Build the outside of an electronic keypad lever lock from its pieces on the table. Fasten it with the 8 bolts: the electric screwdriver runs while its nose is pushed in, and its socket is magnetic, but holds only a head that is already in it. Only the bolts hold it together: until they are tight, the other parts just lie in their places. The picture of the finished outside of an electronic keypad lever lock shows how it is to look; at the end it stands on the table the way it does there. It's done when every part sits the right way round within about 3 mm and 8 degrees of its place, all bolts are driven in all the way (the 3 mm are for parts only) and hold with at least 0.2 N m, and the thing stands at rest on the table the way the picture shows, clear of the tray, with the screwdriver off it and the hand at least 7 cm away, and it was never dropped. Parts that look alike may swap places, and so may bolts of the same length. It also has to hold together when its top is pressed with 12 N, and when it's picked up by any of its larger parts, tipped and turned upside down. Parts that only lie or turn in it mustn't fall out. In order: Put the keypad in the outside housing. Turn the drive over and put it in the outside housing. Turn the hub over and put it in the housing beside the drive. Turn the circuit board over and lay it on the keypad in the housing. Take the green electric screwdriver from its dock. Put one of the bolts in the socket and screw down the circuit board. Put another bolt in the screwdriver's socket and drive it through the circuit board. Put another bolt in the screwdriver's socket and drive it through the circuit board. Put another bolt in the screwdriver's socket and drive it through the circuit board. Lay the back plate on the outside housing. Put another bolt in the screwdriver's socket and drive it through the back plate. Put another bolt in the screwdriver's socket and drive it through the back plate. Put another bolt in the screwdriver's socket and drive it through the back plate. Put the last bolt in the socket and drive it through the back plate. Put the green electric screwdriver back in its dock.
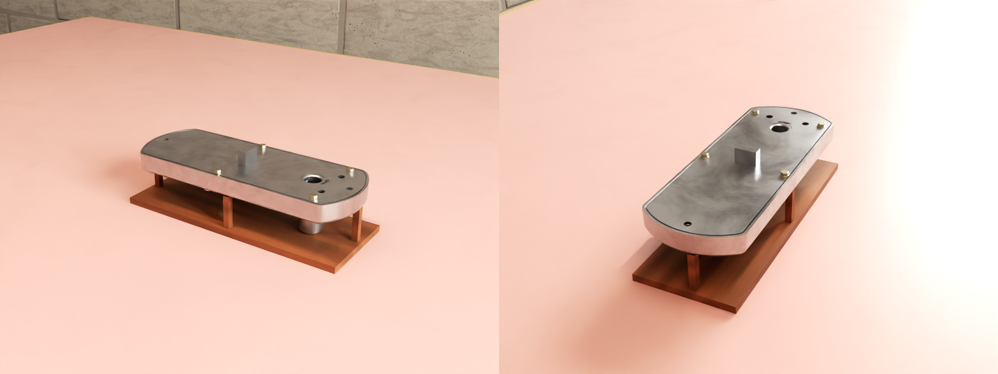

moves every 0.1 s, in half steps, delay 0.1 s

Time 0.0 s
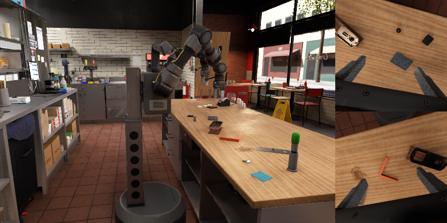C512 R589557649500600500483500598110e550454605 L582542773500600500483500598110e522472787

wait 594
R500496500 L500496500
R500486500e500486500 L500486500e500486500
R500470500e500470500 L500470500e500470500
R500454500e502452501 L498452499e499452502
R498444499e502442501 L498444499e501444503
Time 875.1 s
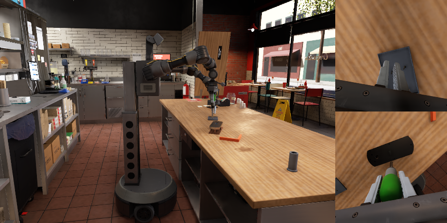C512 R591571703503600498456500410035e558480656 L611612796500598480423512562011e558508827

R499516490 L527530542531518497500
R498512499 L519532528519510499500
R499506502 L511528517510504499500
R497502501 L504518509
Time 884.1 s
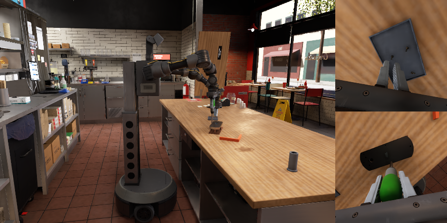C512 R589581701503600498456500410035e560487653 L616620805500600499430500572011e561516813

R500504500
R501504503
R503504504
hold
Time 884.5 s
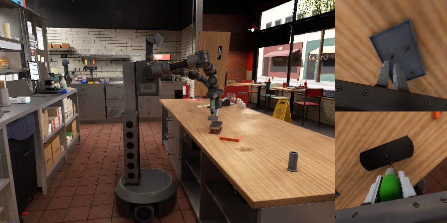C512 R589581701503600498456500410035e560488653 L616620805500600499430500572011e561516813

R499500502
R496500503
R495500502
R495500497
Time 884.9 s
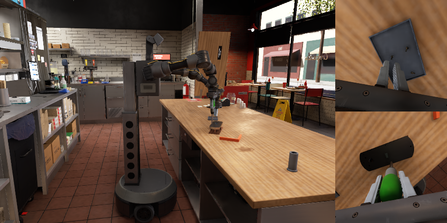C512 R589582701504600498456499410035e560488654 L616620805500600499430500572011e561516813

R497500496
R500500496
R503500499
hold
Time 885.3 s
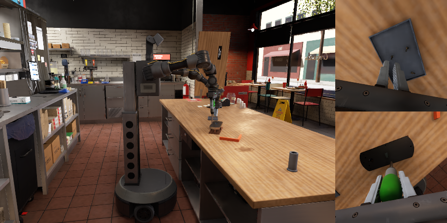C512 R589582701504600499456500410035e560488652 L616620805500600499430500572011e561516813

R502500501500500500500
R498500499
hold
hold
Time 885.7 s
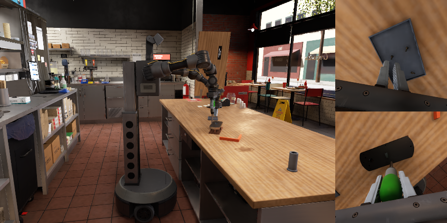C512 R589582701503600499456500410035e560488653 L616620805500600499430500572011e561516813

R500500500
hold
hold
hold
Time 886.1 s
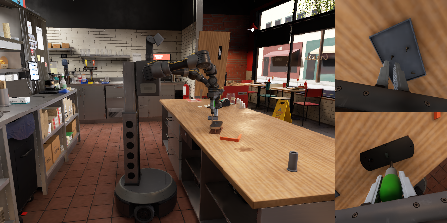C512 R589582701503600499456500410035e560488652 L616620805500600499430500572011e561516813

hold
L500500500
hold
hold
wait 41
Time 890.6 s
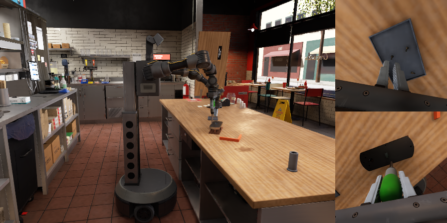C512 R589582701503600499456500410035e560488652 L616620805500600499430500572011e561516813

hold
R500502500
R500504500
R500508500
hold
R500508500
R500506500
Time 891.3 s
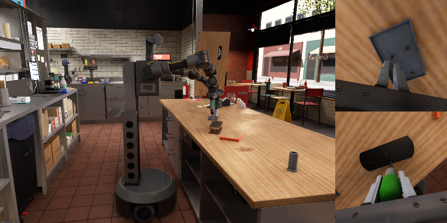C512 R589582701503600499456500410035e560489652 L616620805500600499430500572011e561516813

hold
hold
hold
Re503518495
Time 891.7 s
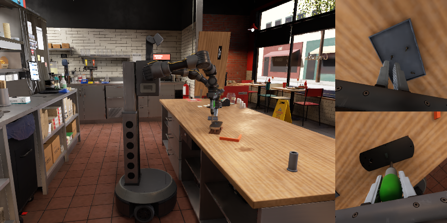C512 R589582701503600498456500410035e560489653 L616620805500600499430500572011e561516813

R500508500
hold
hold
R500508500 L500504500
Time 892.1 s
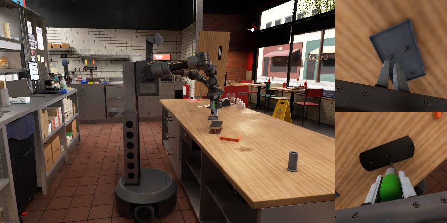C512 R589582701503600498456500410035e560491652 L616620805500600499430500572011e561516813

R500510500 L499512497500502500500
L499520497
L501526498500502500500
L502526501
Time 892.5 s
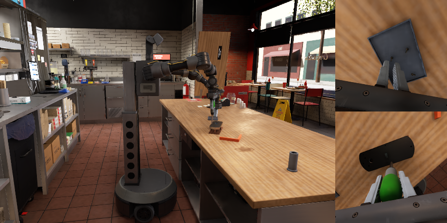C512 R589583701503600498456500410035e560491652 L616622805500600499431500572011e561518812

R500510500 L500522500
hold
L499504497
L499502497500500500489
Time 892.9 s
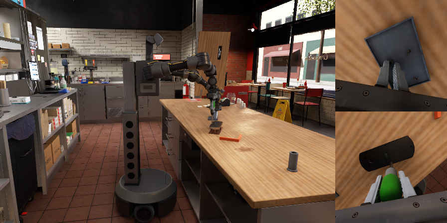C512 R589583701503600498456500410035e560491652 L616626805500600499431500573011e560522811

R500510500
hold
hold
hold
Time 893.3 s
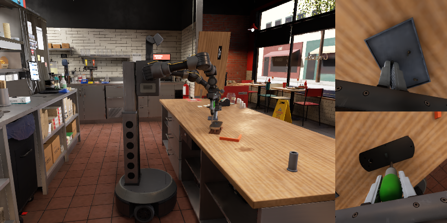C512 R589583701503600498456500410035e560491652 L616626804500600499431501573006e560522811

hold
R500510500
hold
hold
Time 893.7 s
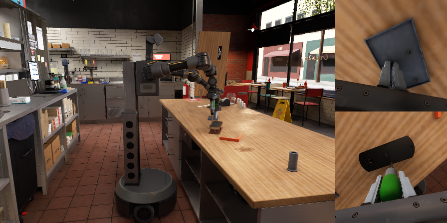C512 R589583701503600498456500410035e560491652 L616626804500600499431501573006e560522811

hold
R500510500
hold
hold
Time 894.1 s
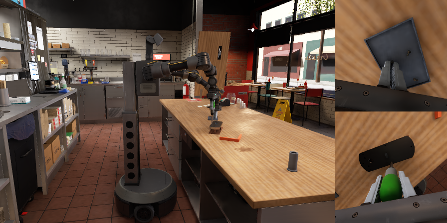C512 R589583701503600498456500410035e560491652 L616626804500600499431501573006e560522811

hold
R500510500
hold
hold
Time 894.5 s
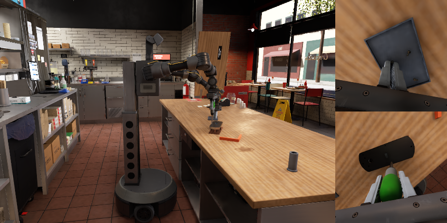C512 R589583701503600498456500410035e560492652 L616626804500600499431501573006e560522811

R500510500
hold
hold
hold
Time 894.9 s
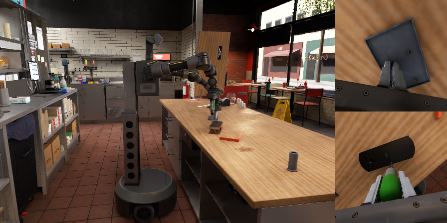C512 R589584701503600498456500410035e560492652 L616626804500600499431501573006e560522811

hold
hold
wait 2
Re503530490
hold
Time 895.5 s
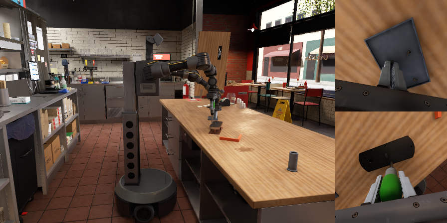C512 R589584701503600498456500410035e560492652 L616626804500600499431501573006e560522811

hold
hold
hold
hold
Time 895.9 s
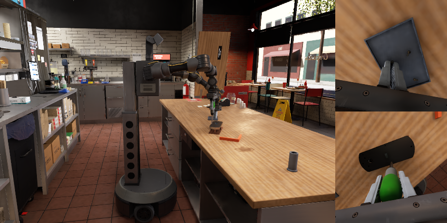C512 R589584701503600498456500410035e561495651 L616626804500600499431501573006e560522812

hold
hold
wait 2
R500508500500498500500e499496502
R500504500500494500500
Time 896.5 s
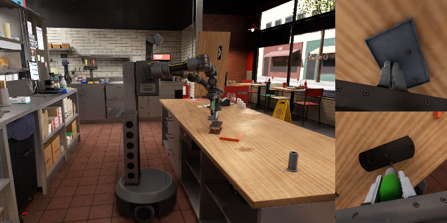C512 R589584701503600498456500410035e561495651 L616626804500600499431501573006e560522811

R500496500500492500500e498480504
R500492500500492500500
R500490500
R500488500
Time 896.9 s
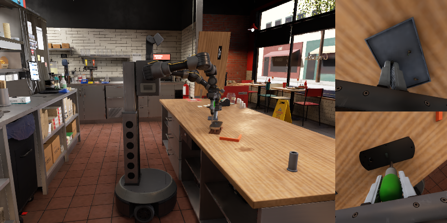C512 R589583701503600499460500408035e560491652 L616626804500600499431500573006e560522811

R500486500
R500488500
R499494502
hold
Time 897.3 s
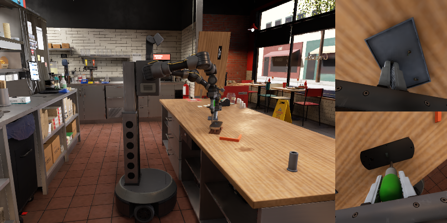C512 R589581701504600499460500408035e560490651 L616626804500600499431500573006e560522811

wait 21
R500496500
R500490500 L500500500500500500509
R500486500
R500482500 L500500500500500500514
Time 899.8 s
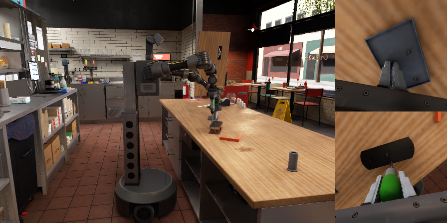C512 R590580701503600499460500408035e560490652 L616626804500600499431500573006e560522811

R500484500e496484503 L499500502500500500503
R500486500 L499496502500502500491
R499488502 L501490503
R497490501 L501482503
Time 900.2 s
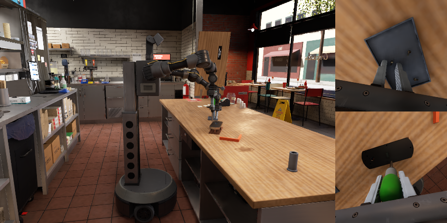C512 R590578701504600499460500408035e559487652 L616626805500600499431500573013e560522811

L500476500
L500472500
L498476499
R500498500 L500480500
